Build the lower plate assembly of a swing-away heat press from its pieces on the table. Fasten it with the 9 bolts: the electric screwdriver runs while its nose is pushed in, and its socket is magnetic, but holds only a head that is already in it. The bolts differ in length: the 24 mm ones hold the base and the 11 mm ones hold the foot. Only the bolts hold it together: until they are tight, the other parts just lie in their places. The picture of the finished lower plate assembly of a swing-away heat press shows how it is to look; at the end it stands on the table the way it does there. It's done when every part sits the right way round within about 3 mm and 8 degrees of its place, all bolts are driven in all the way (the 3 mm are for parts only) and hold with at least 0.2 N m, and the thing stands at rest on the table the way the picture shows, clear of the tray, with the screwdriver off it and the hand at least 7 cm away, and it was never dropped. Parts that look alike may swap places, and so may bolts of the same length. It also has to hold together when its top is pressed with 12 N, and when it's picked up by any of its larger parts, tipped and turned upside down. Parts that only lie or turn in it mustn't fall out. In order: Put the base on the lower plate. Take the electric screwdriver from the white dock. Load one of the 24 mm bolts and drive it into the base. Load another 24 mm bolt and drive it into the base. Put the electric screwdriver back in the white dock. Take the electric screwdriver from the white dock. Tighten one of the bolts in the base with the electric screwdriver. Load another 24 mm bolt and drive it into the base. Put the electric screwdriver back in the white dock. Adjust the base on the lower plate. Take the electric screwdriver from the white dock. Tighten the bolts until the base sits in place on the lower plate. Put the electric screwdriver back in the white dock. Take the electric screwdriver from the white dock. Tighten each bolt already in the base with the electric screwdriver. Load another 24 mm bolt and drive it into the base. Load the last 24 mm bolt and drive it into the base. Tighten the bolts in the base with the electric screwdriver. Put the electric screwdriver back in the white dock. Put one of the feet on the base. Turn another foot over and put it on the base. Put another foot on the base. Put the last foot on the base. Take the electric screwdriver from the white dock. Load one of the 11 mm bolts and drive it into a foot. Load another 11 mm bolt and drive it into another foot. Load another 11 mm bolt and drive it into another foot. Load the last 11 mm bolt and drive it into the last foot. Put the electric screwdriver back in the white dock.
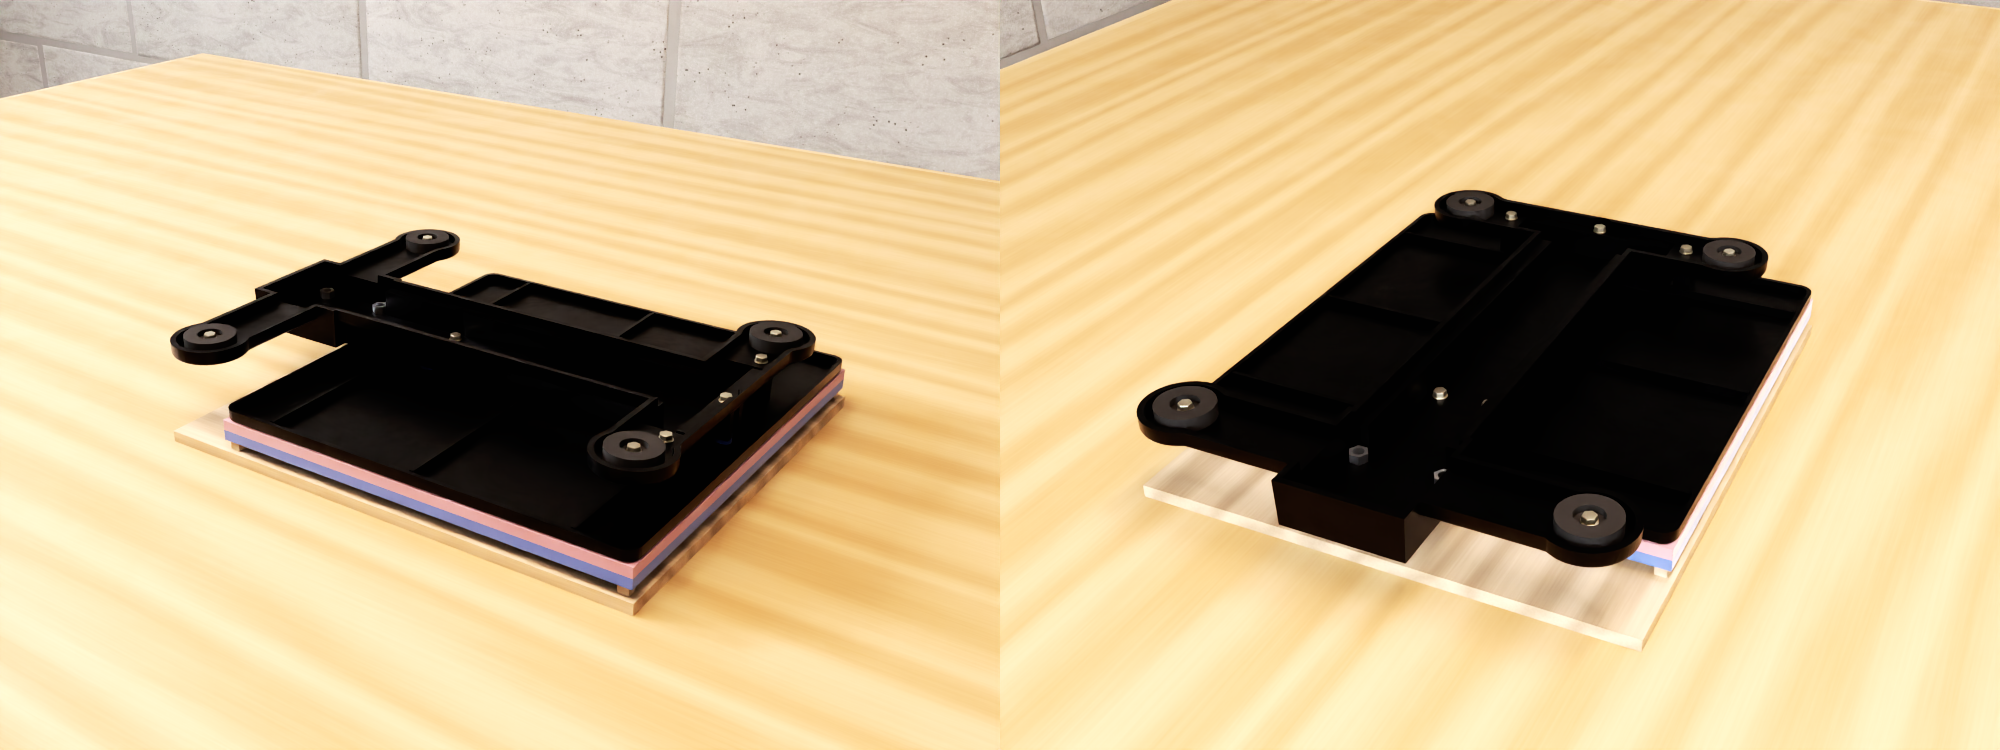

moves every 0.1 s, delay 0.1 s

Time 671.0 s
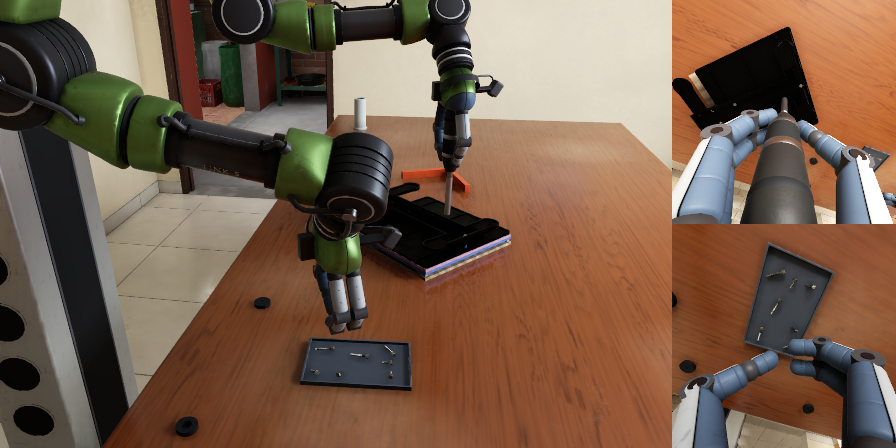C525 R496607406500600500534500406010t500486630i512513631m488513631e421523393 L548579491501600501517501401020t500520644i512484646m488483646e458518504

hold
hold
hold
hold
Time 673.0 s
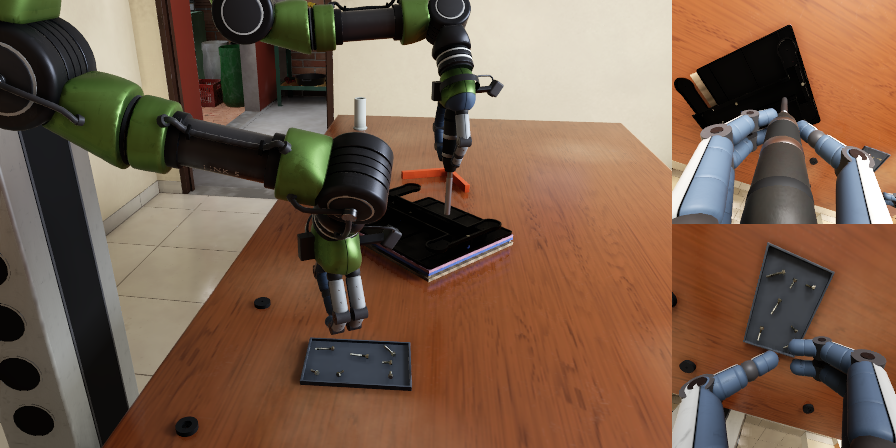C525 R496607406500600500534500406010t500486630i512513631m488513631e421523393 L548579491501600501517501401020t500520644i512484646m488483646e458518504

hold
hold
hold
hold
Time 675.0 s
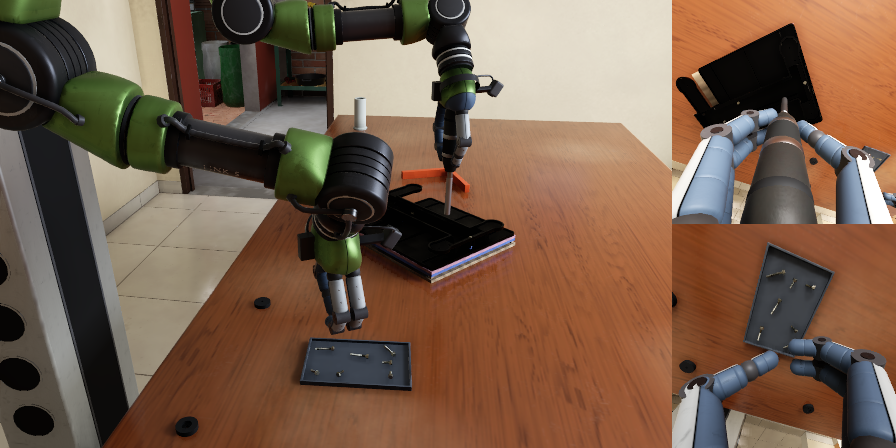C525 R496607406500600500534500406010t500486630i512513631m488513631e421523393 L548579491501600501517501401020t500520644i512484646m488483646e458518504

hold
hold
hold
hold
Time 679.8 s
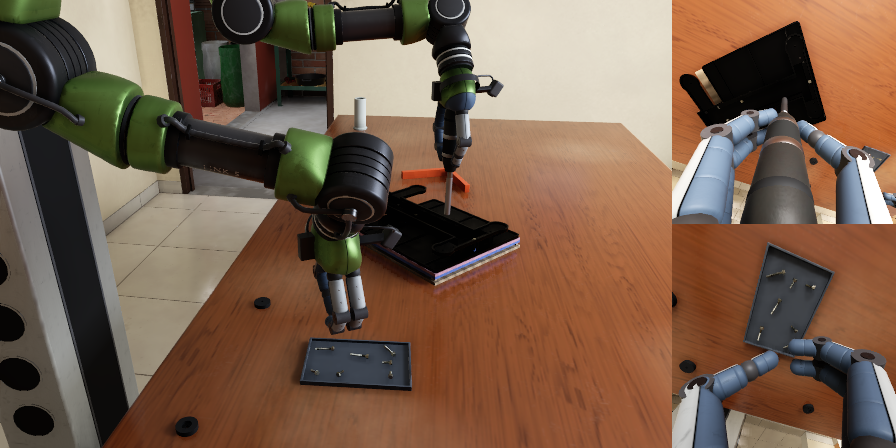C525 R496607406500600500534500406010t500486630i512513631m488513631e421523393 L548579491501600501517501401020t500520644i512484646m488483646e458518504

hold
hold
hold
hold
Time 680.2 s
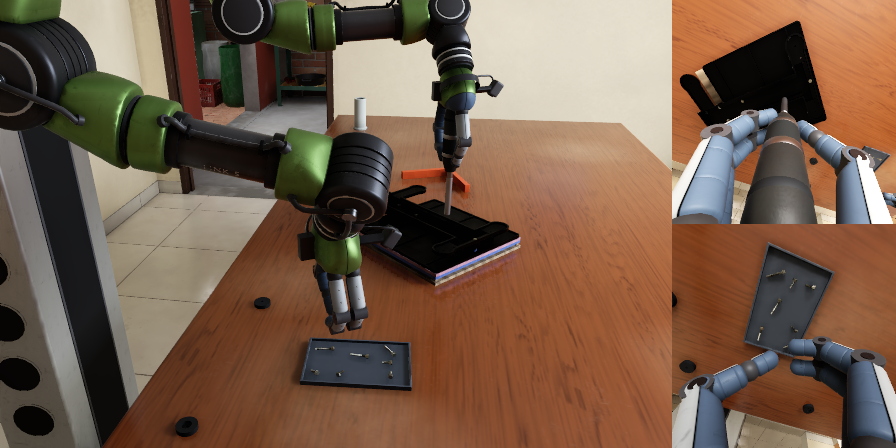C525 R496607406500600500534500406010t500486630i512513631m488513631e421523393 L548579491501600501517501401020t500520644i512484646m488483646e458518504

hold
hold
hold
hold
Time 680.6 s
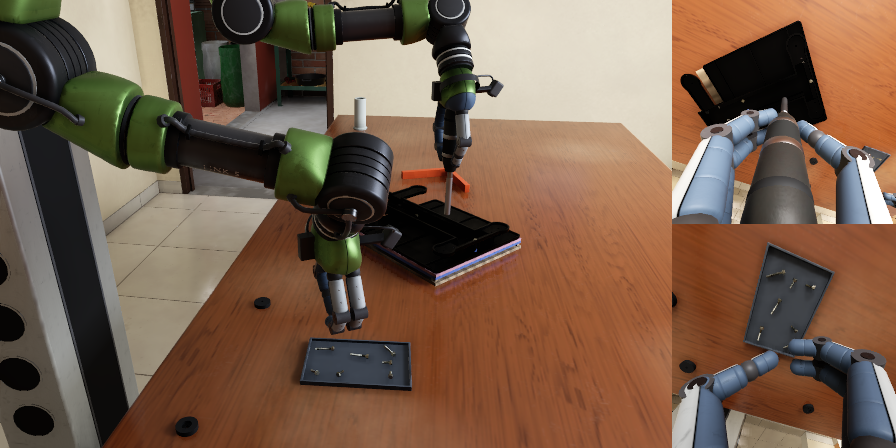C525 R496607406500600500534500406010t500486630i512513631m488513631e421523393 L548579491501600501517501401020t500520644i512484646m488483646e458518504

hold
hold
hold
hold
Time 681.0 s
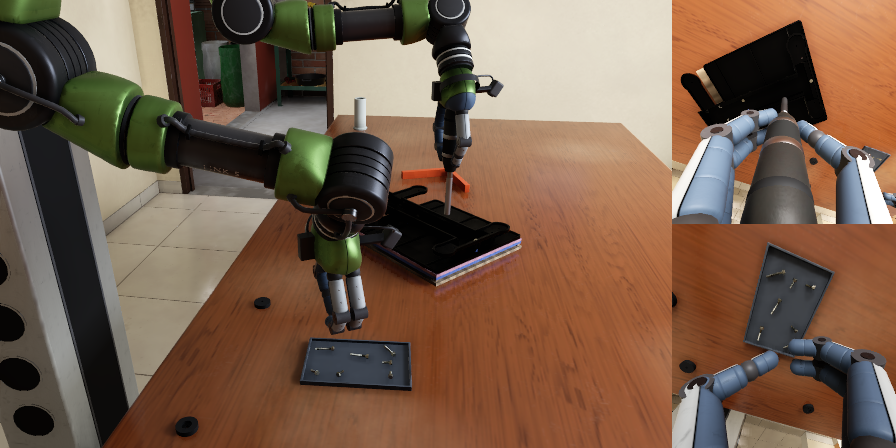C525 R496607406500600500534500406010t500486630i512513631m488513631e421523393 L548579491501600501517501401020t500520644i512484646m488483646e458518504

hold
hold
hold
hold
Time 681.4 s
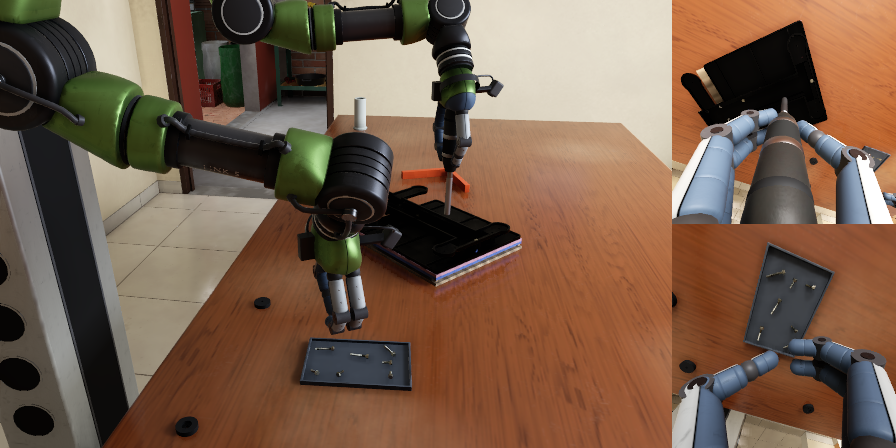C525 R496607406500600500534500406010t500486630i512513631m488513631e421523393 L548579491501600501517501401020t500520644i512484646m488483646e458518504

hold
hold
hold
hold
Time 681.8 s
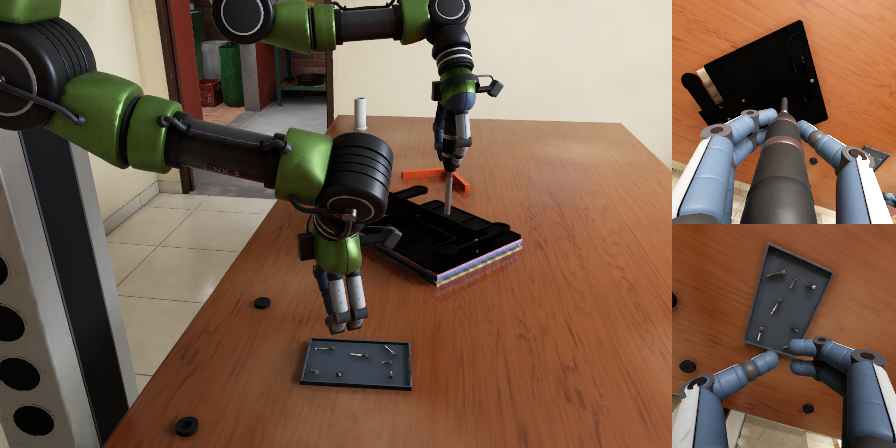C525 R496607406500600500534500406010t500486630i512513631m488513631e421523393 L548579491501600501517501401020t500520644i512484646m488483646e458518504

hold
hold
hold
hold
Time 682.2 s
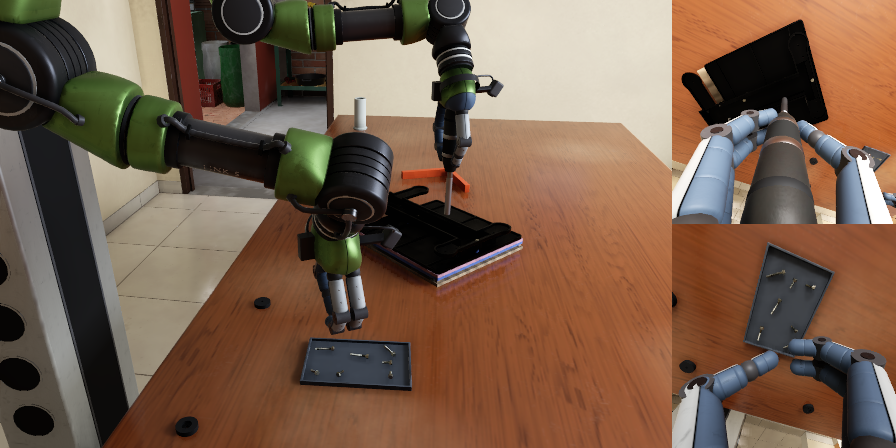C525 R496607406500600500534500406010t500486630i512513631m488513631e421523393 L548579491501600501517501401020t500520644i512484646m488483646e458518504

hold
hold
hold
hold
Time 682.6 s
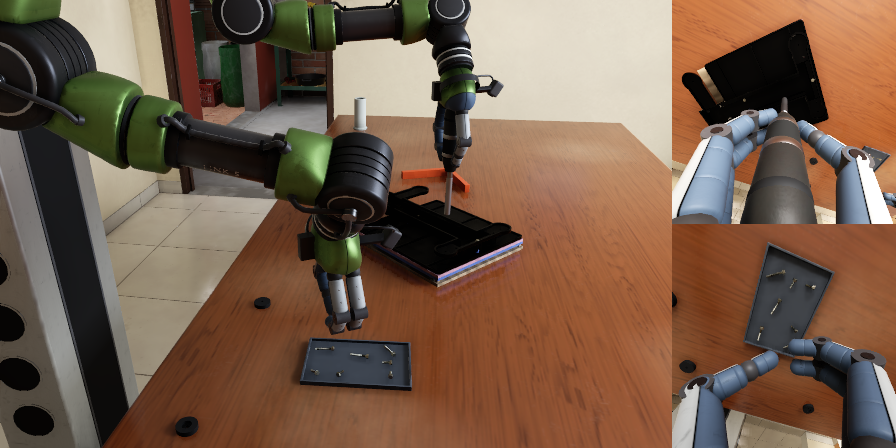C525 R496607406500600500534500406010t500486630i512513631m488513631e421523393 L548579491501600501517501401020t500520644i512484646m488483646e458518504

R499498500
R499495500
R498490500500500499500
R498484500500500497500
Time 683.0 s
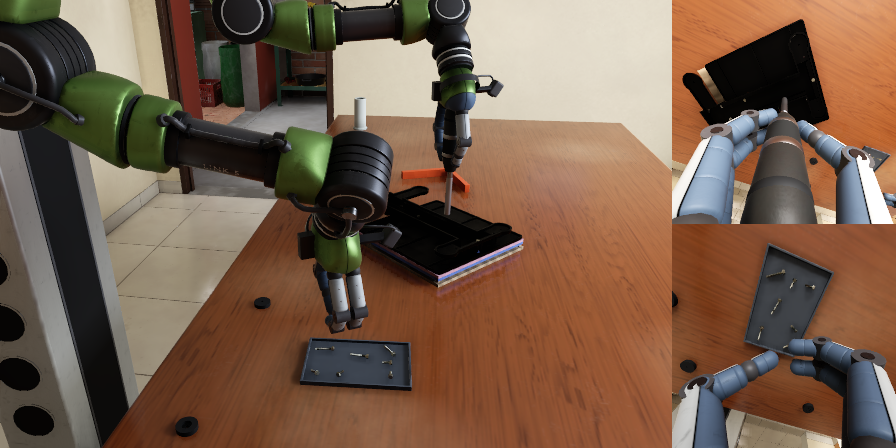C525 R496606406500600500534500406010t500486630i512513631m488513631e420523393 L548579491501600501517501401020t500520644i512484646m488483646e458518504

R498476500500500494500
R498468500499500490500
R498465500499500487500
R498465500499500485500
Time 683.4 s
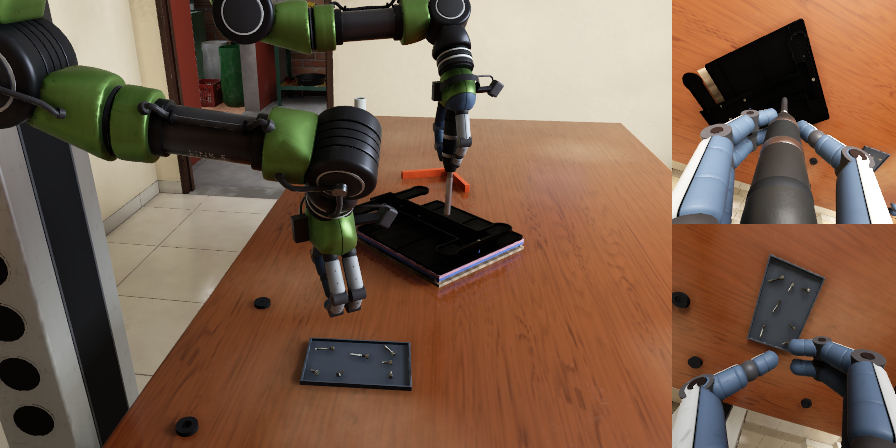C525 R496598406509600499534496406010t500486630i512513631m488513631e413522393 L548579491501600501517501401020t500520644i512484646m488483646e458518504

R498471499500500485500
R498478499500500487500
R498486499
R499492500500500495500
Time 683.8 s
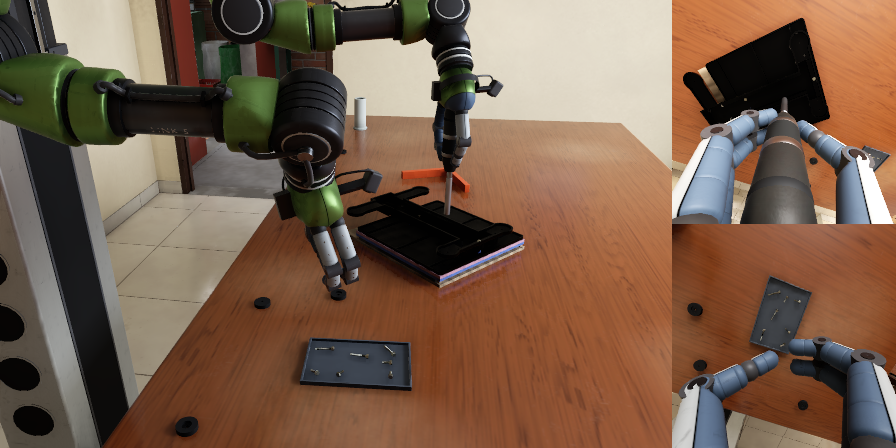C525 R496590405522598499533492406010t500486630i512513631m488513631e405521394 L548579491501600501517501401020t500520644i512484646m488483646e458518504

hold
hold
hold
hold
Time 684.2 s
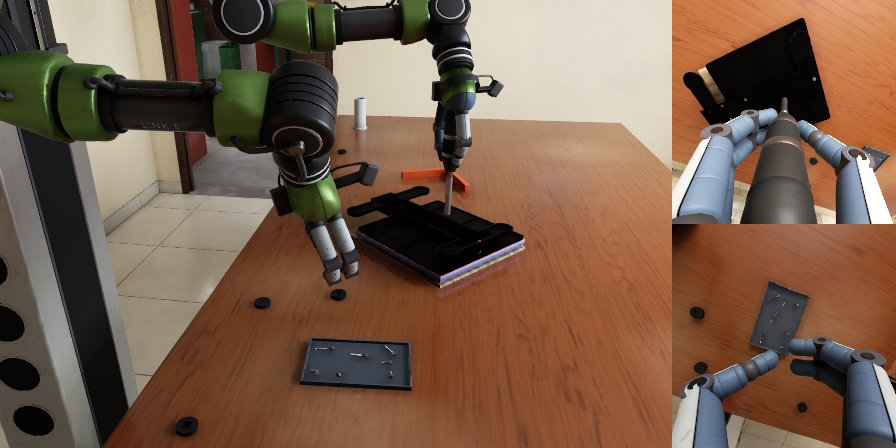C525 R496589405524597499533491406010t500486630i512513631m488513631e403520394 L548579491501600501517501401020t500520644i512484646m488483646e458518504

hold
hold
hold
hold
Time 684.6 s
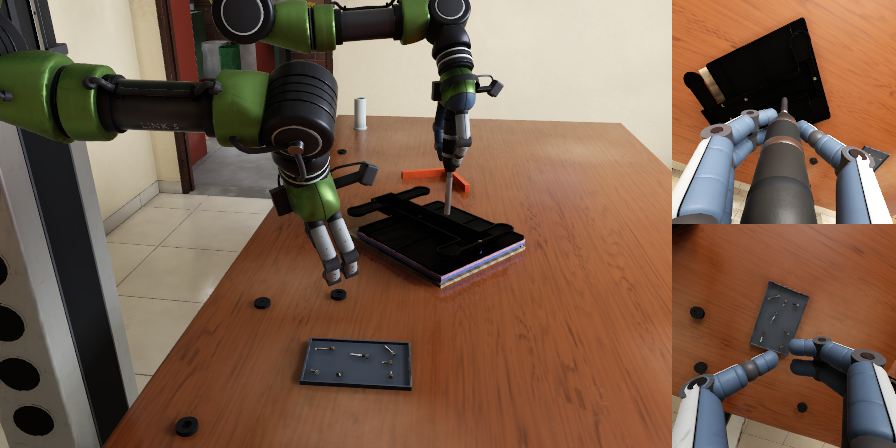C525 R496589405524597499533491406010t500486630i512513631m488513631e403520394 L548579491501600501517501401020t500520644i512484646m488483646e458518504

hold
hold
B500501500
B501506500
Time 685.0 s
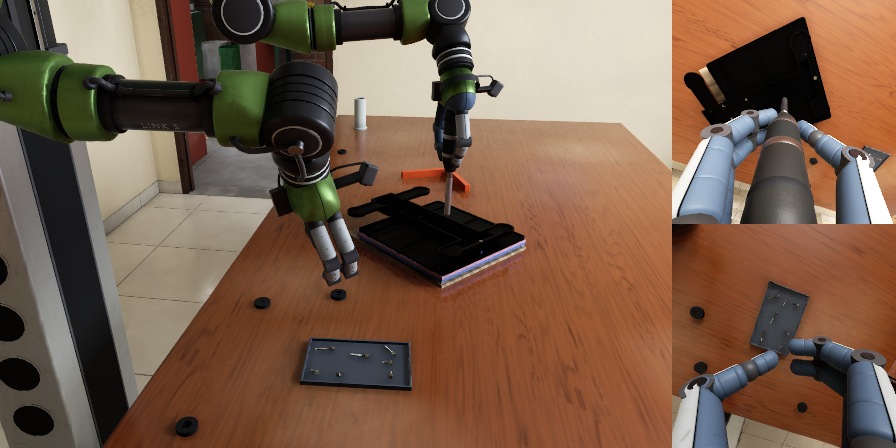C525 R496589405524597499533491406010t500486630i512513631m488513631e403520394 L548579491501600501517501401020t500520644i512484646m488483646e458518504

B503515500
B504525500
B506535501
B507544501
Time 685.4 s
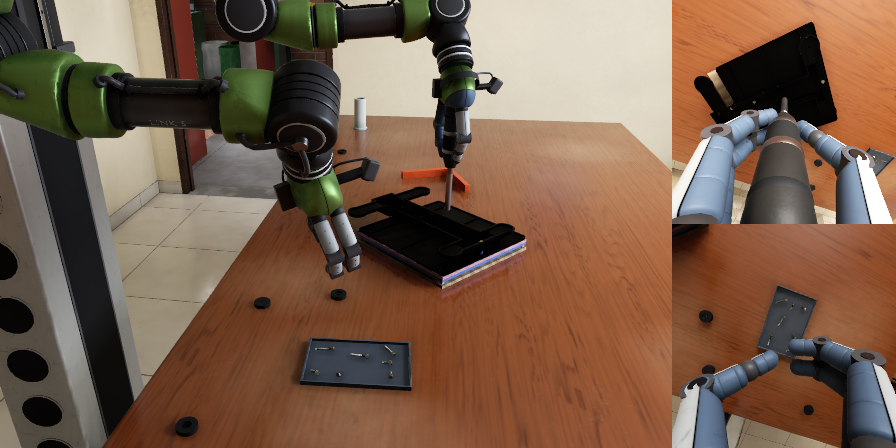C525 R498589414524597500533491406010t500486630i512513631m488513631e405520403 L550579500501600502517502401020t500520644i512484646m488483646e460518514

B509551501
B510556501
B510561501
B511565501
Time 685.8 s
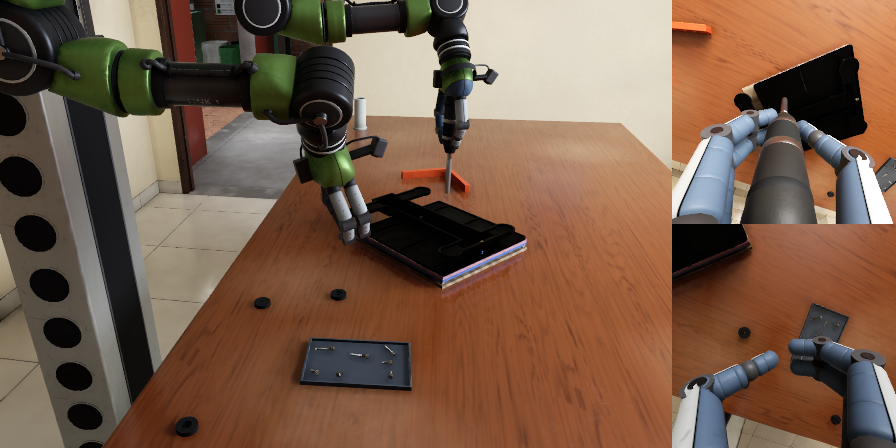C525 R502589435524597499533491406010t500486630i512513631m488513631e408520420 L554579521501600502517501401020t500520644i512484646m488483646e463518531

B511566501
B511567501
B511566501
B511564501
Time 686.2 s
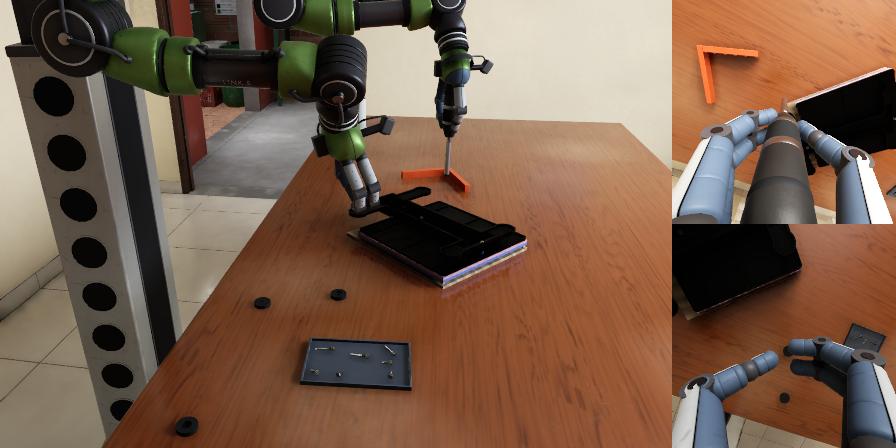C525 R507589467524597499533491406010t500486630i512513631m488513631e414520454 L559579553501600501517501402020t500520644i512484646m488483646e469518565

B510559501
B509554501
B508547501
B507539501
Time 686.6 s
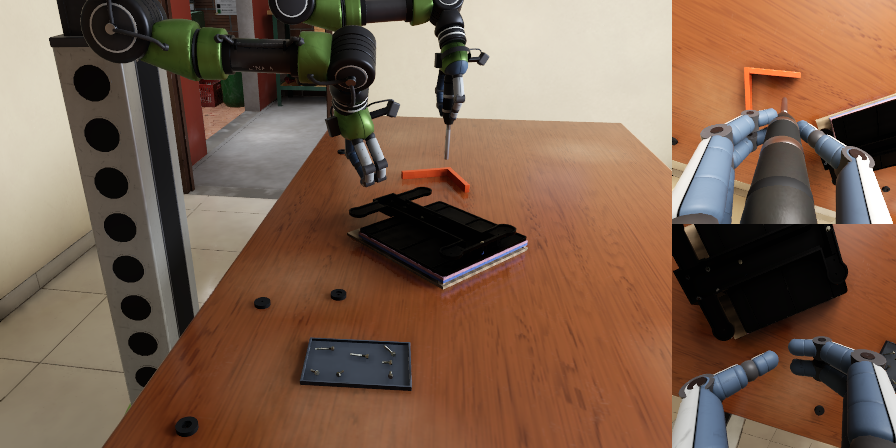C525 R512589491524597499534491406010t500486630i512513631m488513631e419520478 L563579577501600501518501402020t500520644i512484646m488483646e473518588

B505531501
B504522501
B502512500
hold
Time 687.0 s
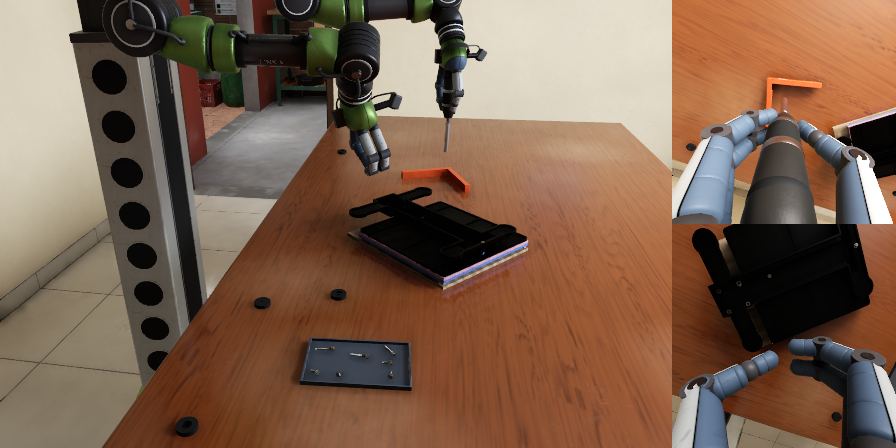C525 R514589501524597499534491406010t500486630i512513631m488513631e420520488 L565579587501600501518501402020t500520644i512484646m488483646e474518598

hold
hold
hold
hold
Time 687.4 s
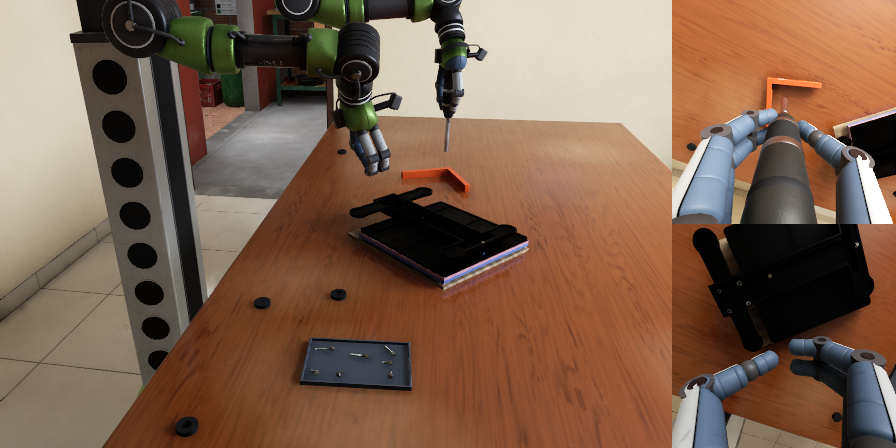C525 R513589499524597500534491406010t500486630i512513631m488513631e420520487 L564579586501600502518501402020t500520644i512484646m488483646e474518598

hold
hold
hold
hold
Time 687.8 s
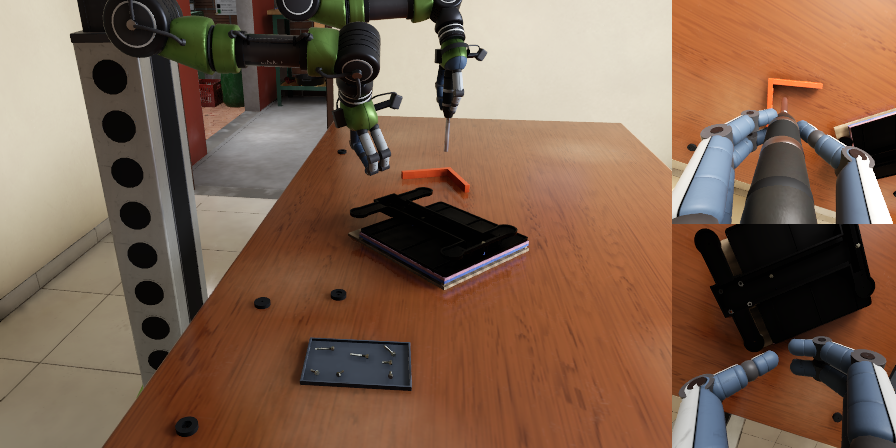C525 R514589500524597499534491406010t500486630i512513631m488513631e420520487 L565579587501600501518501402020t500520644i512484646m488483646e475518598

hold
hold
hold
hold
